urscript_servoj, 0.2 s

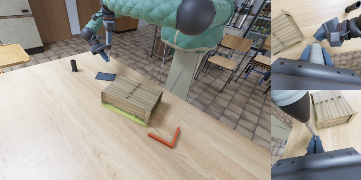R joints 64 47 -78 104 -64 67 -73, 675 -83 170, -35 65 -67, 88 47 0, 3. L joints 94 24 -94 110 91 -86 -105, 667 -70 308, 2 0 -100, -20 -98 0, 37. Torso joints 731. Base. Camera 1028 725 621, -48 -61 -63, -83 55 9
servoj([1.1203, 0.8145, -1.3663, 1.8205, -1.1200, 1.1755, -1.2677]) # right
rq_move(247) # right
servoj([1.6407, 0.4166, -1.6447, 1.9228, 1.5882, -1.5032, -1.8389]) # left
rq_move(170) # left
set_torso([0.731])
set_base([0.000, 0.000, 0.0000])

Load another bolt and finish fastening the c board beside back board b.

servoj([1.1198, 0.8141, -1.3664, 1.8200, -1.1202, 1.1746, -1.2673]) # right
rq_move(237) # right
servoj([1.6393, 0.4183, -1.6409, 1.9222, 1.5943, -1.5013, -1.8421]) # left
rq_move(193) # left
set_base([0.000, 0.000, 0.0001])
